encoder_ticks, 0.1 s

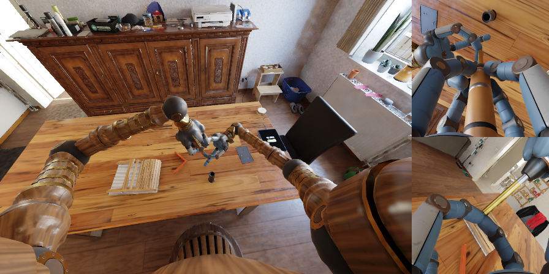R joints 48 43 -86 70 129 -97 -11, 536 -59 272, -55 83 -6, 83 55 -2, 0, tips 0 -7 163, 131 0 168, 1 7 163, -131 0 169. L joints 33 64 -84 126 67 -95 64, 526 -33 389, 9 -25 -97, -91 37 -18, 23, tips 0 21 178, 21 0 178, 0 -22 178, -22 0 178. Torso joints 514. Base. Camera 113 -12 991, 61 -9 -79, -14 -99 0
2593,2532,1074,2847,3513,943,1919,0,0,-7,163,131,0,168,1,7,163,-131,0,169,2429,2779,1091,3479,2807,971,2774,23,0,21,178,21,0,178,0,-22,178,-22,0,178,514,0,0,2048

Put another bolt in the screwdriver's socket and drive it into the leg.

2591,2536,1074,2855,3512,941,1927,0,0,-5,161,131,0,168,0,4,160,-130,0,169,2429,2780,1092,3482,2808,970,2776,9,-2,0,165,-7,-2,160,1,9,159,8,2,159,514,0,0,2048
